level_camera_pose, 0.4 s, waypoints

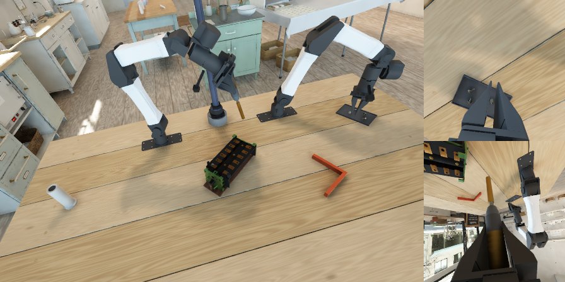R 35 407 668, 79 61 -7, 10 -1 100, 30. L 571 619 731, -7 99 -10, -85 -1 53, 12. Camera 682, -8 70 71, 99 11 0
R509602417579561493510499600030 L643655433493599490415499553012

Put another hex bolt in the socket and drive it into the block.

R509602417579561493510499600025 L651657452500600502406499535012
